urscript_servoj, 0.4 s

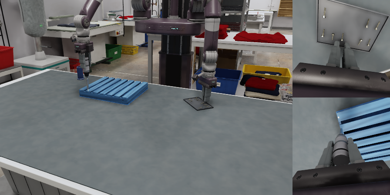R joints 11 59 18 59 -1 45 -96, 568 -291 188, 0 -1 -100, -100 9 0, 33. L joints 23 67 22 85 1 6 111, 398 332 30, 0 0 -100, -71 -70 0, 12. Torso joints 830. Base. Camera 1628 515 532, -85 -36 -38, -39 92 0
servoj([0.1953, 1.0237, 0.3065, 1.0265, -0.0148, 0.7776, -1.6698]) # right
rq_move(165) # right
servoj([0.4018, 1.1779, 0.3844, 1.4826, 0.0184, 0.1007, 1.9320]) # left
rq_move(223) # left
set_torso([0.830])
set_base([0.000, 0.000, 0.0000])

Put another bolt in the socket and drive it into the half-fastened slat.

servoj([0.1990, 1.0201, 0.3087, 1.0309, -0.0148, 0.7765, -1.6734]) # right
rq_move(255) # right
